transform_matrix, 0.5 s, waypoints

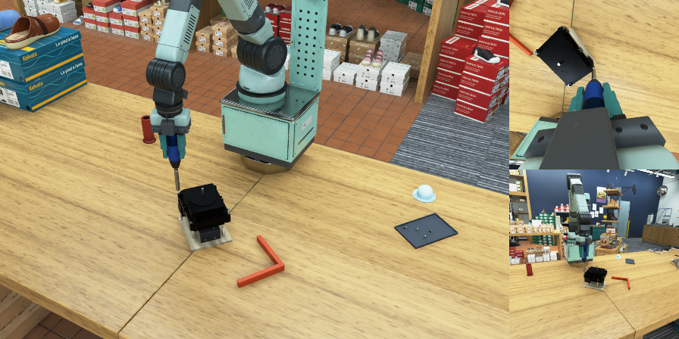R 411 -75 234, 1 0 -100, 42 -91 0, 33. Camera 1320 670 973, -72 -40 -57, -48 88 0
matrix: 0.907 0.421 0.005 0.411 0.421 -0.907 0.001 -0.075 0.005 0.001 -1.000 0.234; gripper: 0.033

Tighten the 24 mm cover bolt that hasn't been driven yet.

matrix: 0.904 0.427 0.001 0.411 0.427 -0.904 0.004 -0.074 0.003 -0.004 -1.000 0.230; gripper: 0.000
